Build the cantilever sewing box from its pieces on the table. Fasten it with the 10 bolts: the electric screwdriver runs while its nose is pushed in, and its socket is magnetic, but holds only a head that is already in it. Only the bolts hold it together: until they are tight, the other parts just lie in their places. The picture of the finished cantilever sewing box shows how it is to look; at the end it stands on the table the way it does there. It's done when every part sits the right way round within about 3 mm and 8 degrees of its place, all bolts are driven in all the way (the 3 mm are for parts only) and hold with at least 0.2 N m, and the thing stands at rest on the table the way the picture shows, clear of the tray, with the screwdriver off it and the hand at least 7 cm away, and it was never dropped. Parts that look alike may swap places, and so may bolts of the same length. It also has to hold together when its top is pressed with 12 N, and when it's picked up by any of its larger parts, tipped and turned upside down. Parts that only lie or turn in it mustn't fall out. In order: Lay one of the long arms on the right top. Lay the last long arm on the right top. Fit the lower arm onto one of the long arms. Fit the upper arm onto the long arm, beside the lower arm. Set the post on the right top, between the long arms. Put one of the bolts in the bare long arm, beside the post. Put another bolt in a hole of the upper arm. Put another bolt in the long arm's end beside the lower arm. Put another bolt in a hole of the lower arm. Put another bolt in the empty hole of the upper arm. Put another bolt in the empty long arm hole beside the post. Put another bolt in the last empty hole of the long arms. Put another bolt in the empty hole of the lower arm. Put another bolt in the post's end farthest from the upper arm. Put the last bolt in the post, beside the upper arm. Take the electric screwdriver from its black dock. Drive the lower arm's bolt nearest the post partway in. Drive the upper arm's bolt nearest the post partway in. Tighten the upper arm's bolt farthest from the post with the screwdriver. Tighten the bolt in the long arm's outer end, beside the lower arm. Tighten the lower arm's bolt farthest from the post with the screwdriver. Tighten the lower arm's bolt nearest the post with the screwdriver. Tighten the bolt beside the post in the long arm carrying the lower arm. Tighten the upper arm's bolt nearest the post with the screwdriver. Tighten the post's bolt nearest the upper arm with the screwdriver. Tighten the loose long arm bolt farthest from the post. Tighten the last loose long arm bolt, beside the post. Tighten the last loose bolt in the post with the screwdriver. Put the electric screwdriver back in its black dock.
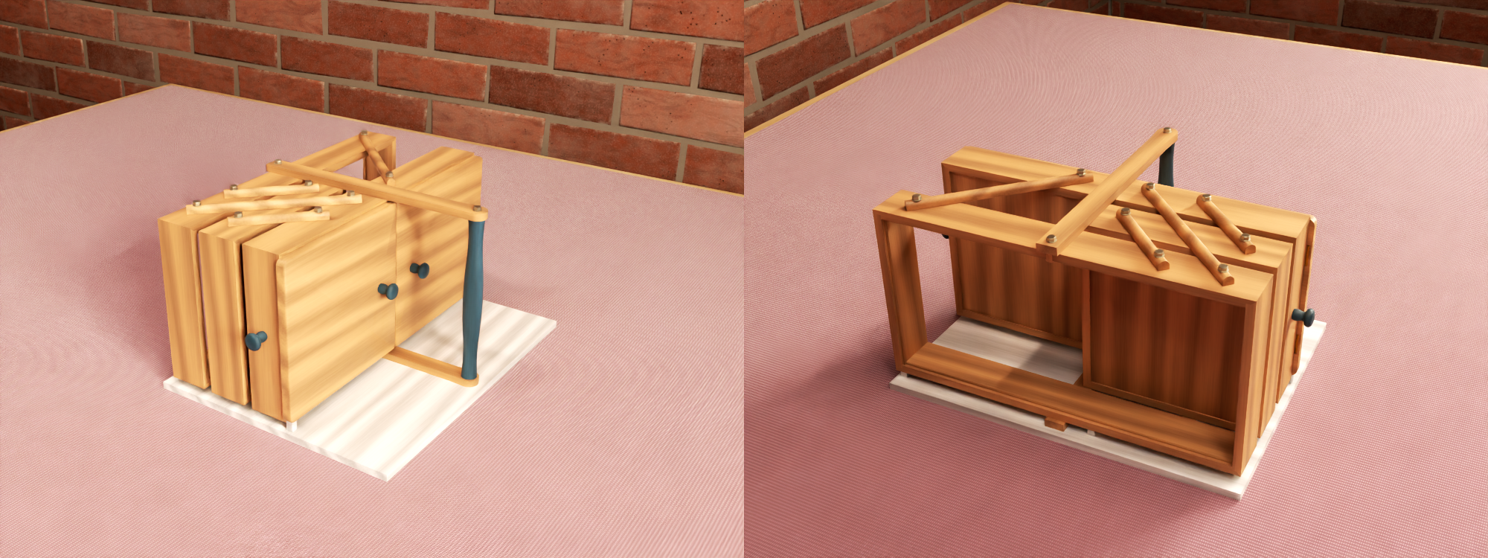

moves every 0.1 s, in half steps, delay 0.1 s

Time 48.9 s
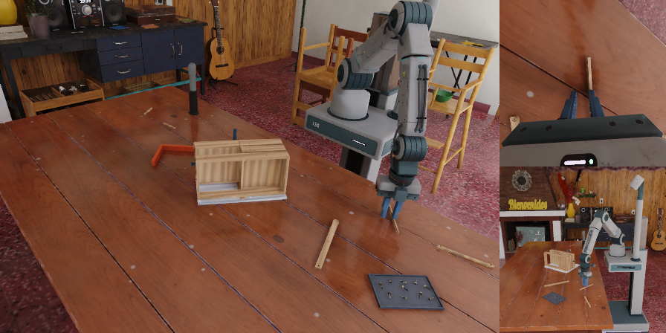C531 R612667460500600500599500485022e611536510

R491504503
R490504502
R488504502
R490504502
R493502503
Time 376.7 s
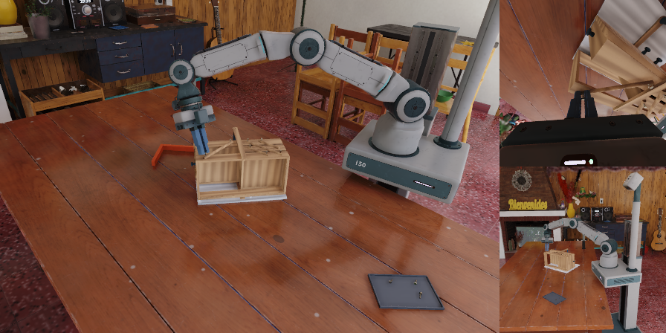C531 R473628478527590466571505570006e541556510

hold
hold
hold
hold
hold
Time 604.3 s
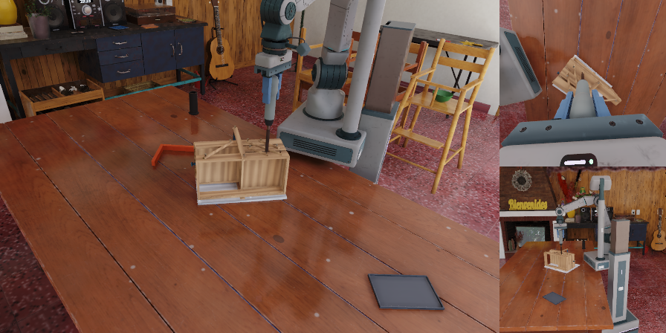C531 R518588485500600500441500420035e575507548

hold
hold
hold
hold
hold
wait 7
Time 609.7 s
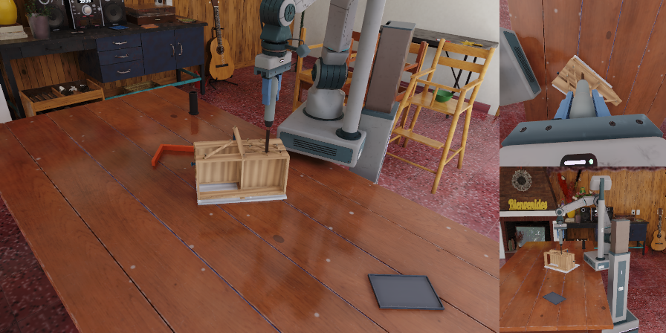C531 R518589485500600500441500419035e575507548

hold
hold
hold
hold
hold
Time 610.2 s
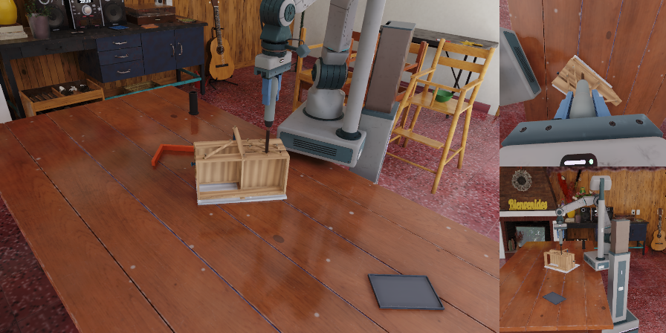C531 R518589485500600500441500419035e575507548

hold
R501508502
R501510502
hold
hold
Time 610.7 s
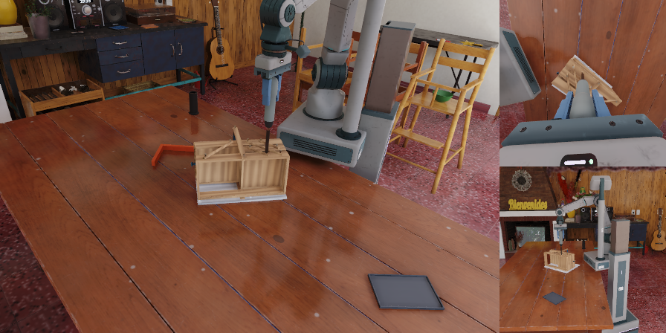C531 R518589485500600500441500419035e575507548

hold
R500508500
R501508502
R501510502
hold
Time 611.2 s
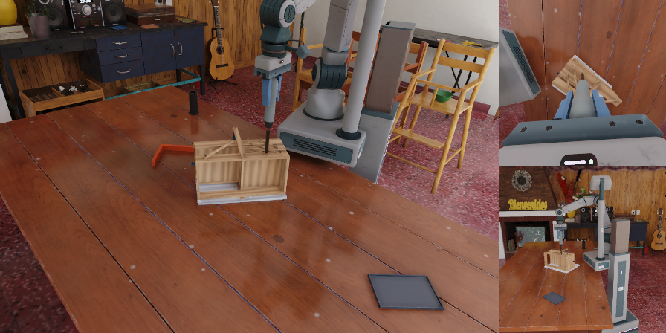C531 R518590485500600500441500419035e575507548

hold
hold
R500508500
hold
hold
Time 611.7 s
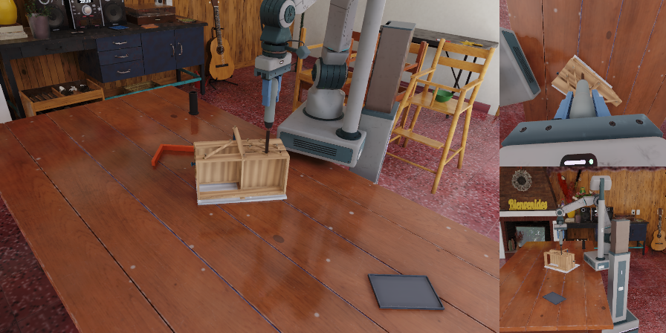C531 R518590485500600500441500419035e575507548

hold
hold
R501508502
hold
hold
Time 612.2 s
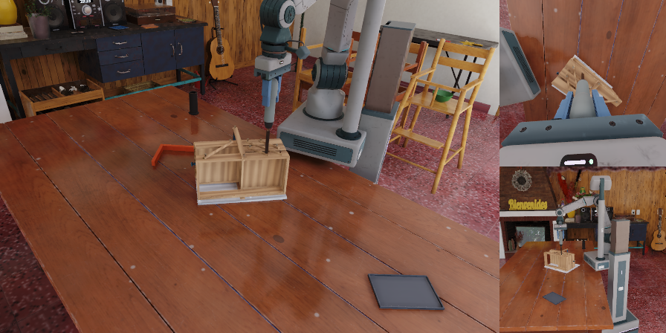C531 R518590485500600500441500419035e575507548

hold
hold
hold
hold
hold
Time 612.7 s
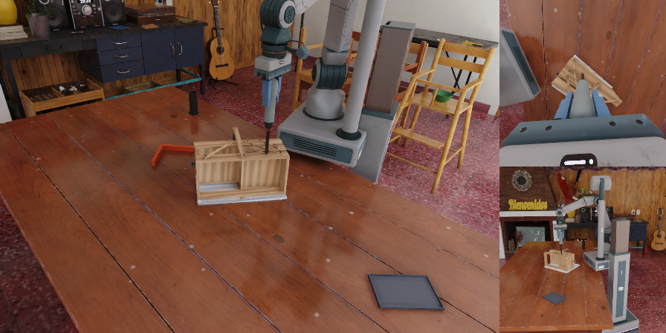C531 R518590485500600500441500419035e575507548

hold
hold
hold
hold
hold
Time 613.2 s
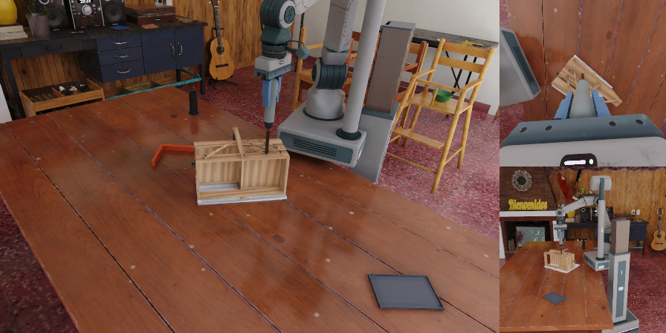C531 R518590485500600500441500419035e575507548

hold
hold
hold
hold
hold
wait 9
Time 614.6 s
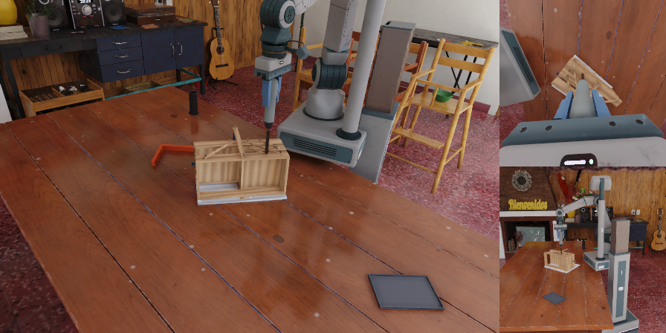C531 R518590485500600500441500419035e575507548

hold
hold
hold
hold
hold
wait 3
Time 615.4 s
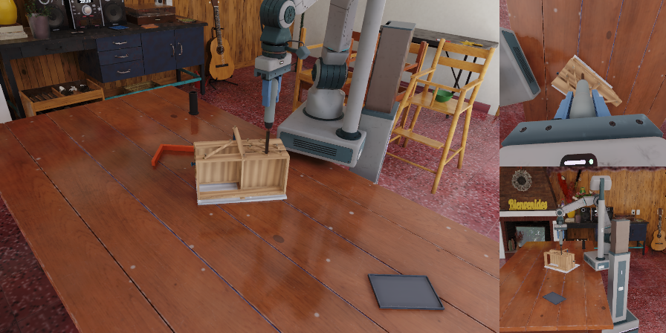C531 R518590485500600500441500419035e575507548

hold
hold
hold
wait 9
R501496502
R499468503
